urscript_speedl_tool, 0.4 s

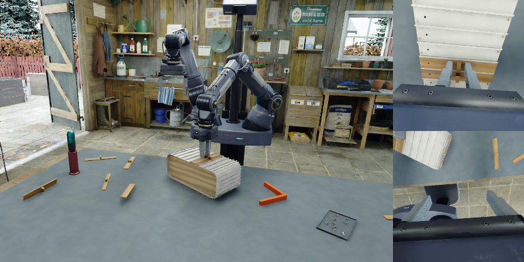R -109 181 1338, 0 100 0, -97 0 22, 110. L 49 424 1125, 0 100 -1, 70 0 71, 24. Base. Camera 567, 1 28 96, 100 -3 0

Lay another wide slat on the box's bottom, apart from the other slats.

speedl(in_tool([0.019, 0.160, 0.086, -0.01, 0.01, -0.16]), a=5) # right
rq_move(93) # right
speedl(in_tool([-0.036, 0.036, -0.099, 0.00, 0.00, 0.00]), a=5) # left
rq_move(200) # left
set_base([0.000, 0.000, 0.000])
